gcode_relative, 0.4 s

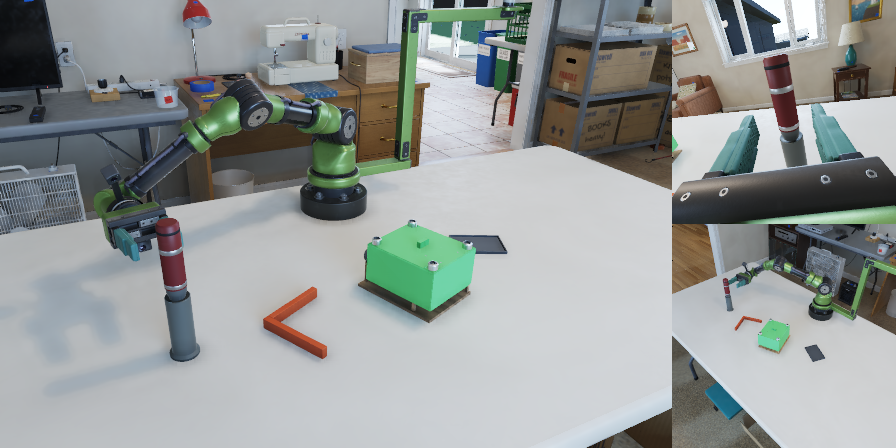R 351 -475 168, 98 19 5, 19 -98 -1, 60. Camera 1163 -548 581, -81 39 -44, 43 90 1

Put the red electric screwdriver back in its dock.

M2
